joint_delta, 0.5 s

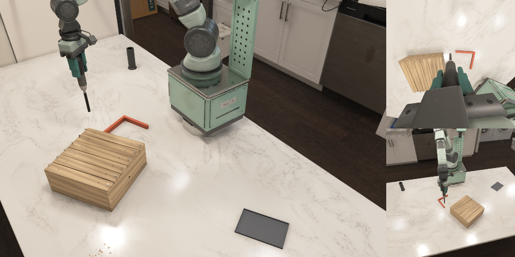R joints 48 26 34 106 -17 54 48, 419 -191 311, -1 1 -100, -81 -58 0, 34. Camera 762 914 913, -48 -62 -62, -79 61 0

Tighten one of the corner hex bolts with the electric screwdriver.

R408559520448452515550466
